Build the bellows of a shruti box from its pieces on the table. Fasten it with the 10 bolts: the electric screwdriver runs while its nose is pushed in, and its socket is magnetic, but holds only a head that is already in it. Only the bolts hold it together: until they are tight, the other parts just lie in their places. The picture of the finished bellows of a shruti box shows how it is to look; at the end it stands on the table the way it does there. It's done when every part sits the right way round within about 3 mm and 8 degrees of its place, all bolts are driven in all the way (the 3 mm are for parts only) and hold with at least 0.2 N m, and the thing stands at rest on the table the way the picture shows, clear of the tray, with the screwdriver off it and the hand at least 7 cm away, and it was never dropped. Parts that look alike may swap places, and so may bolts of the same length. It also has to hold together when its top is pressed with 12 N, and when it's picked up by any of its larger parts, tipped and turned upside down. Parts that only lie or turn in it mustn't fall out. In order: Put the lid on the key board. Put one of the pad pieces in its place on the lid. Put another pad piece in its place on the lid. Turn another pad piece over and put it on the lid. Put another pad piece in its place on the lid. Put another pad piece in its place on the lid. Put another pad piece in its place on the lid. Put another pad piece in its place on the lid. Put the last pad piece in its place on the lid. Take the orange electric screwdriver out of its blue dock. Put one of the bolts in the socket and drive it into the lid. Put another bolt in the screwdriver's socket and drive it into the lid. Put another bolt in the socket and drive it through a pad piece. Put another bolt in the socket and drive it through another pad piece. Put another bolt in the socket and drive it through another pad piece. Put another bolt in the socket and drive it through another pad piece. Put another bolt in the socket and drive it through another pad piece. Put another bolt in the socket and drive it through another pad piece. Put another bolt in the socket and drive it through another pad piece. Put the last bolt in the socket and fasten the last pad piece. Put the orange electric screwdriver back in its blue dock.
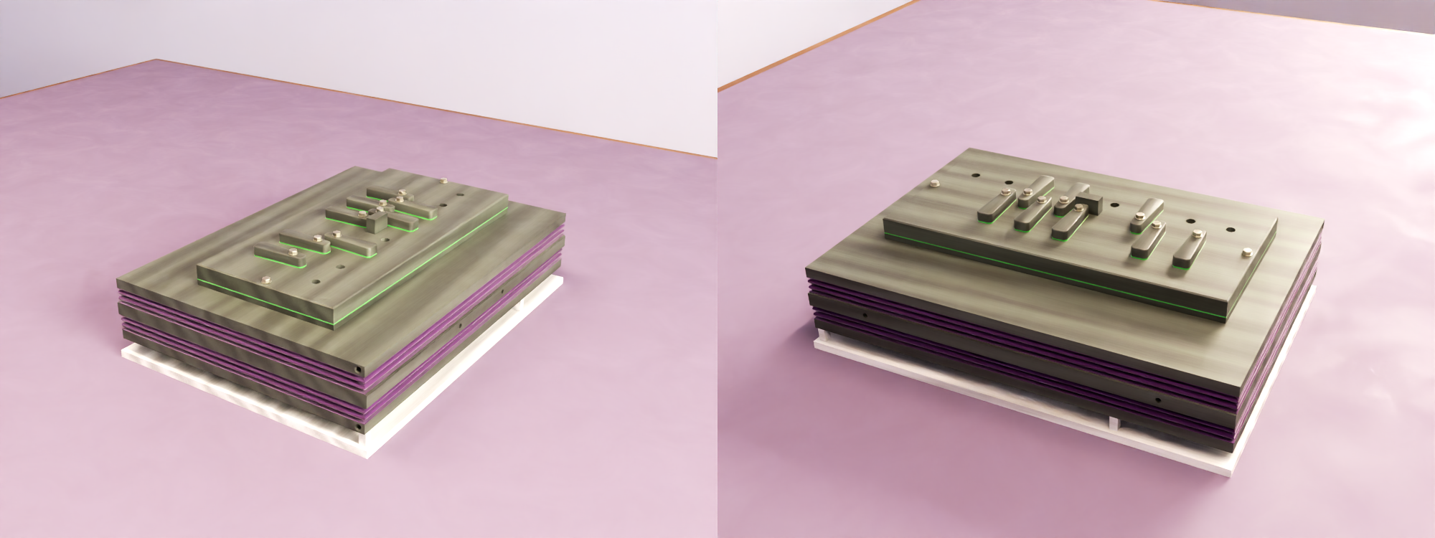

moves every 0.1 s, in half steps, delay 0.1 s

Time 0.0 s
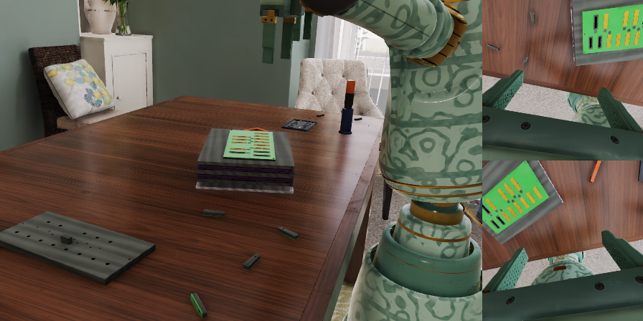C518 R545518561496600501539500592110e584468622 L522523480500600494539505592110e531489410

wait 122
B500505500
B500514500
R500498496 L500500496 B500526500
B500536500
B500544500
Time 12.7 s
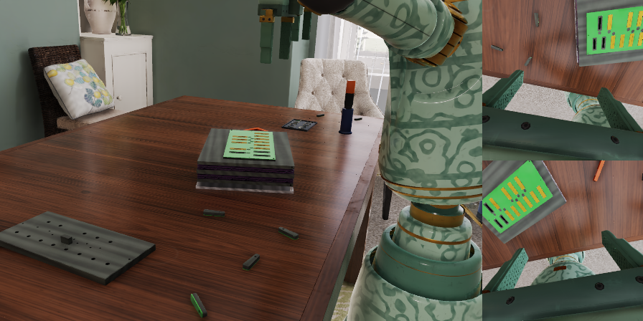C518 R543518556496600501539501592110e582468616 L520523476500600494539505592110e528489405

B500549500
R500500500 B501552499
B501550499
B500545500
B500538500
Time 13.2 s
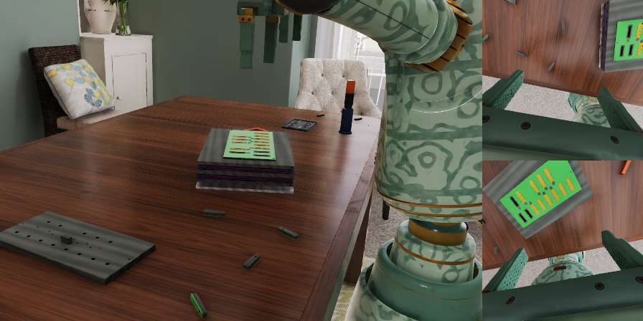C518 R532518530496600501539500592110e571468589 L509523449500600495540505592110e517489377

B500528500
B500515500
hold
hold
hold
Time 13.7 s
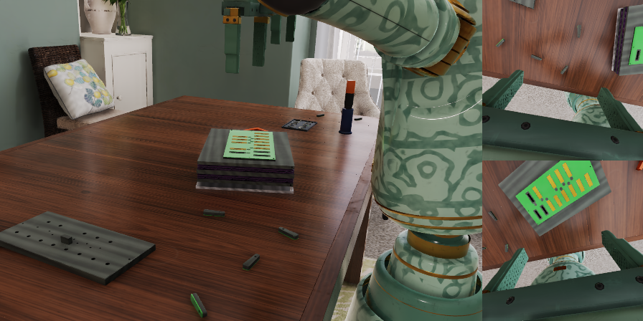C518 R528518522496600501539500592110e569468582 L506523441500600494540505592110e514489370

hold
hold
hold
hold
hold
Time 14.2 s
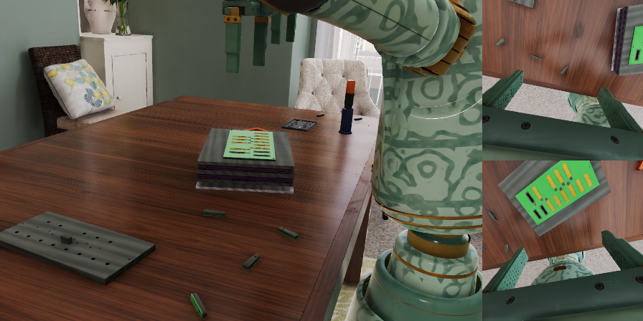C518 R529518522496600501539500592110e568468582 L506523441500600494540505592110e514489370

hold
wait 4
R501500497
R504500494496502500500
R505500487490506498500e502502505
R504500480486510498500
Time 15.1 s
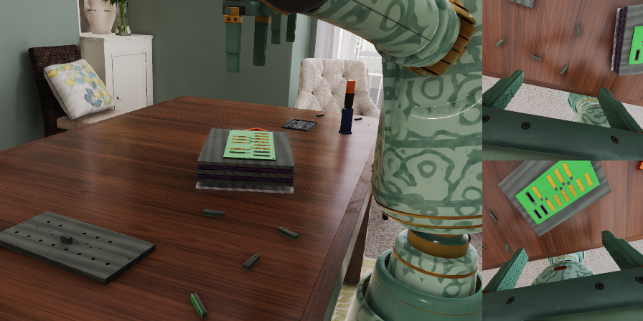C518 R529518521496600499540502592110e569468583 L506523441500600494540505592110e514489370

R505500473480514496500e505504506
R509500467475516494500e509504509
R510494460471520494500e508506512
R511488451465526492500e508508514
R512484444459530488500e509512516
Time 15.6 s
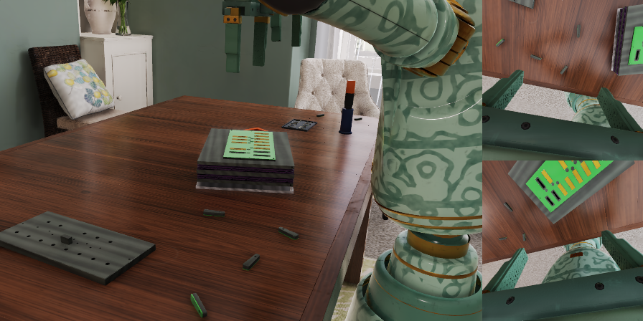C518 R530517512499598479553518583110e570470585 L505523441500600494540505592110e514489370

R510476440454536481500e508514518
R506464436450540477500e511514519
R505452434445546470500e513516518
R500440436441552463500e513520523
R489422441436558456500e515518524
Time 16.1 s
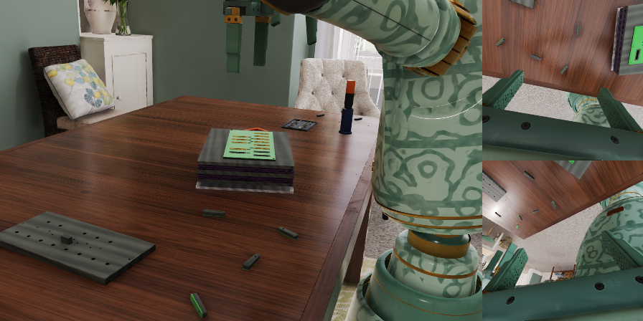C518 R531508495503580439583532546110e573473589 L506523441500600494540505592110e514489370

R480410450432560447500e517518523
R466406465430564437500
R446398483427566430500e518524525
R434398506423566423500
R423406528420566415500e522522525
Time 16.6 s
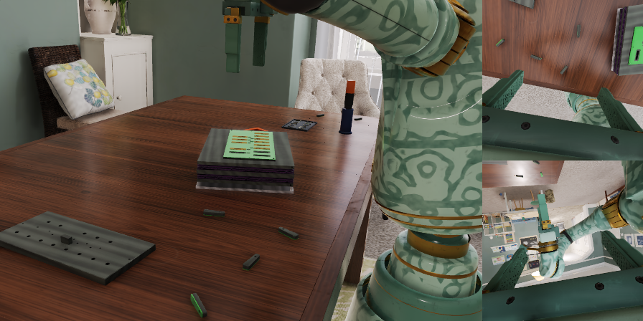C518 R520483487487532406598488482110e577478595 L505523441500600494540505592110e515489370

R408420555418566410500
R398440579416568406500
R396466604412566404500
R401494622410566403500
R412524636409566405500
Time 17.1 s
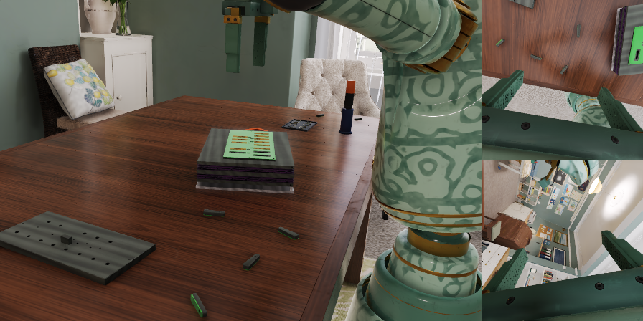C518 R497469504445495416544413477110e582481600 L506523441500600494540505592110e515489370

R431554643411566406500
R452580645413566410500e527528521
R477598638417566413500e525530517
R502614626423566416500 Le498504501
R530618614431566419500e528520514
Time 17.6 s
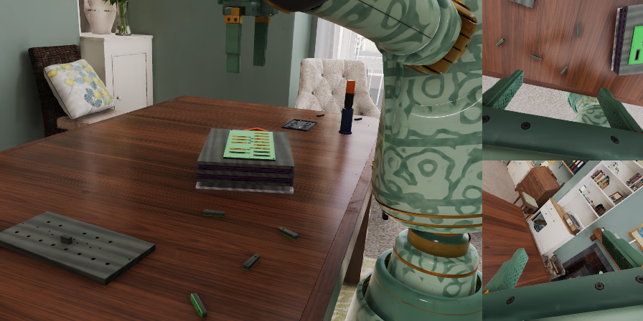C518 R482486540408510463471419550110e589488605 L506523441500600494540505592110e515489370

R552626600438564421500e526522514
R571616584444562424500e527516512
R588614568453558429500e525518511
R598594552461554434500e526512508
R607586542468550435500e523514507
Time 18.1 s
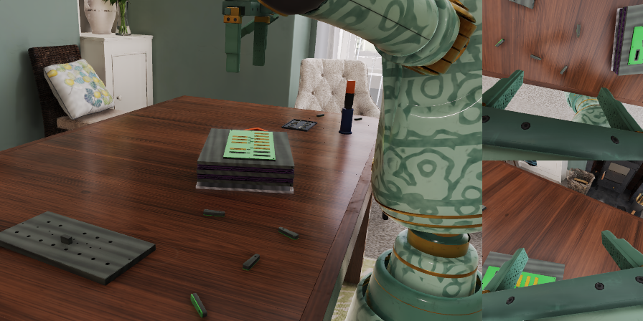C518 R501520565424565496483486598110e599495609 L506523441500600494540505592110e514490371

R605568534473546440500e522510505
R605560527479540444500e520512506
R598546522486534449500e518510505
R592534518490528454500e518510505
R585522514493524459500
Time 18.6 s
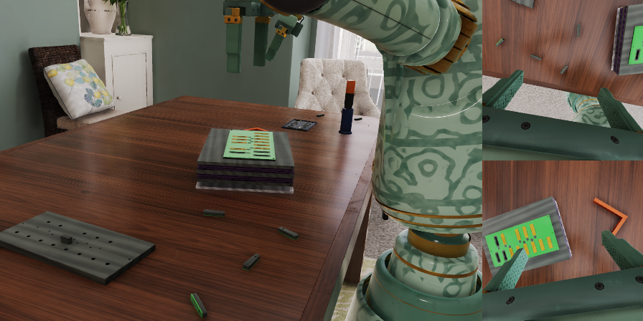C518 R525534571459591501516506598110e604498610 L506523441500600494540505592110e514490370

R576516514495520465500e515506504
R565512512498516470500
R552510509497514475500e510510502
R543502507498510481500
R536502506500508485500
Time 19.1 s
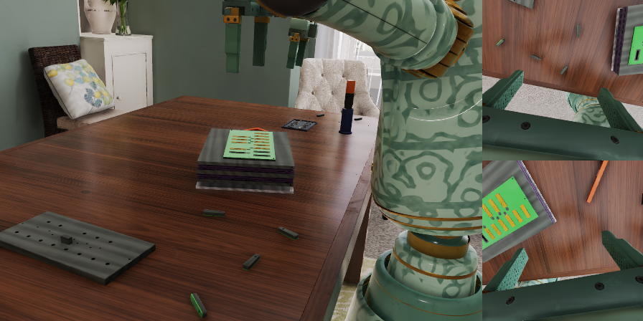C518 R545538574488599501536503593110e609499611 L505523441500600494540505592110e514489371

R527502505499504487500e503504501
R515502504500502491500
R507500501500502496500
hold
hold
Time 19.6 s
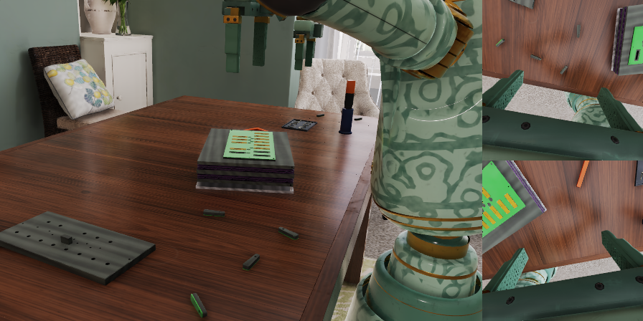C518 R550538575496600501539501592110e610500611 L506523441500600494540505592110e514490371

hold
hold
hold
hold
hold
hold
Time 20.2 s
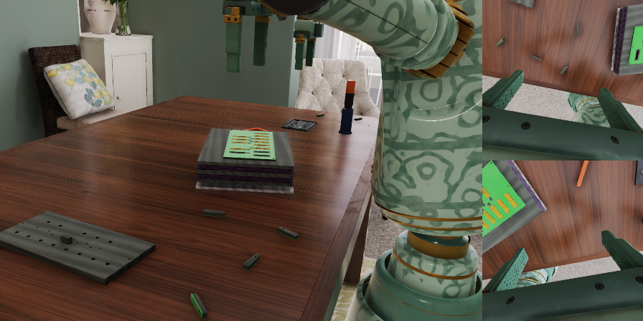C518 R550538575496600501539501592110e610500611 L506523441500600494540505592110e514490371

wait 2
Le507486497
L497502499500506500460
L487508495500518500460
L476518491500532500460
L469526490500540500466
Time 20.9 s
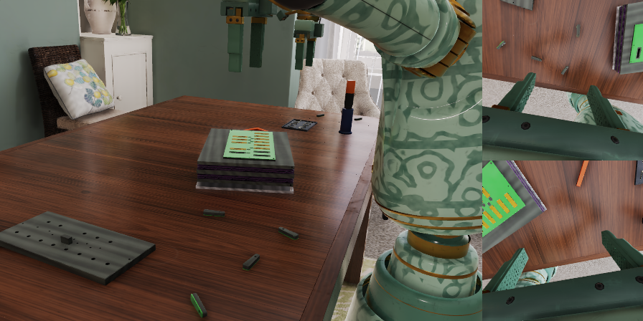C518 R550538575496600501539501592110e610499611 L505523440500600494545505589070e515489370

L466532487500548500500
L458536486500556500500
L451538483501562502500
L449540484501564502500
L449540484501564502500
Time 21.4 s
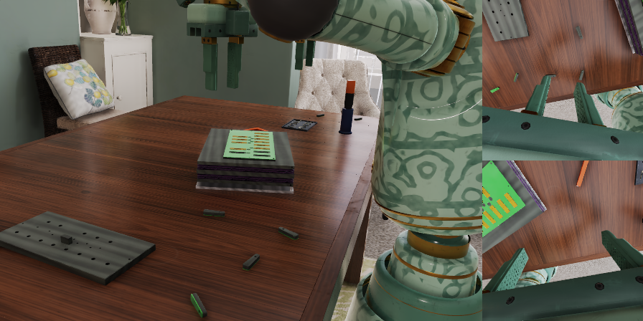C518 R550538575496600501539501592110e610499611 L495532436498600495580505560036e514497369

L447540485500566500500
L446538483500566500500
L446538483501566502500
L449538484501566502500
L449538484499566503500
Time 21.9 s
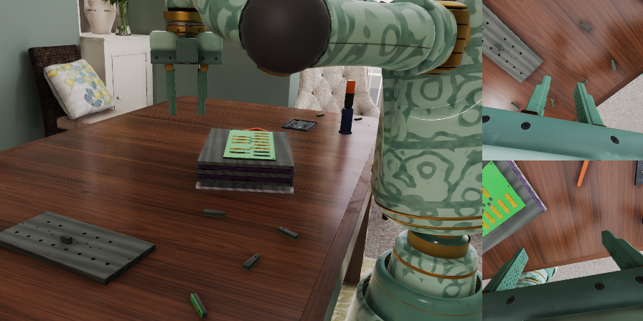C518 R550538575496600501539501592110e610499611 L480544430496600498600504499036e512507370

L449540484499566503500
L449540484501566502500
L449538484501566502500
L447536485501564502500
L447536485501564502500
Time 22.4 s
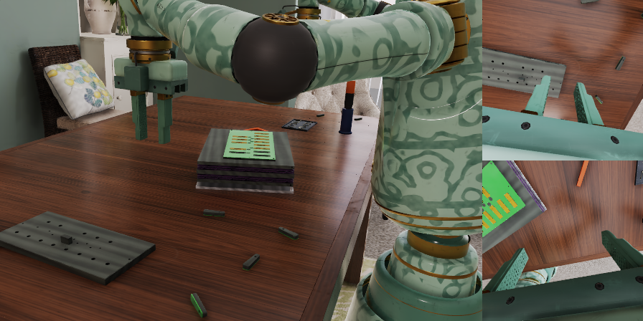C518 R550538575496600501539501592110e610499611 L467553425496600500585504447036e510514373

L449538488501566502500
L450538487501566502500
L450538486499566503500
L449538484500566504500
L449540484501566502500
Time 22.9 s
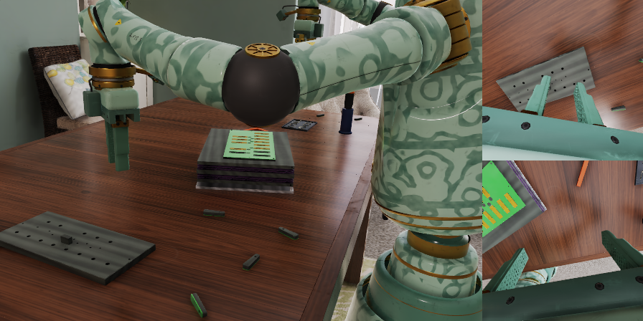C518 R550538575496600501539501592110e610499611 L452564421497600503541504409036e507522379

L449540484501566502500
L450540487501566502500
L454536490501562502500
L457532493499554503500
L464526492499546503500
